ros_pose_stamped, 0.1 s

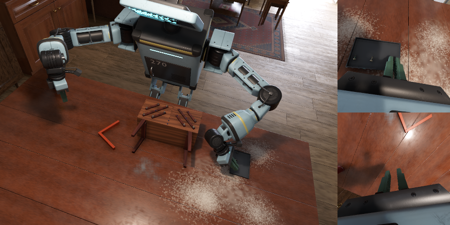R 524 -365 237, 0 -1 -100, 67 74 -1, 18. L 465 480 35, 4 70 -72, 100 -8 -2, 6. Base. Camera 1159 257 1019, -67 -14 -73, -30 95 9
right_pose: {position: {x: 0.5244, y: -0.3654, z: 0.2365}, orientation: {x: -0.361, y: -0.933, z: 0.003, w: 0.001}}
right_gripper: {position: 0.0183}
left_pose: {position: {x: 0.4650, y: 0.4805, z: 0.0351}, orientation: {x: -0.685, y: -0.624, z: -0.269, w: 0.263}}
left_gripper: {position: 0.0059}
base: {forward: 0.0000, left: 0.0000, turn_left: 0.000}

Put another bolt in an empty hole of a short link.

right_pose: {position: {x: 0.5244, y: -0.3657, z: 0.2363}, orientation: {x: -0.361, y: -0.933, z: 0.003, w: 0.001}}
left_pose: {position: {x: 0.4594, y: 0.4656, z: 0.0640}, orientation: {x: -0.735, y: -0.566, z: -0.248, w: 0.279}}
left_gripper: {position: 0.0000}
base: {forward: -0.0001, left: 0.0001, turn_left: 0.000}
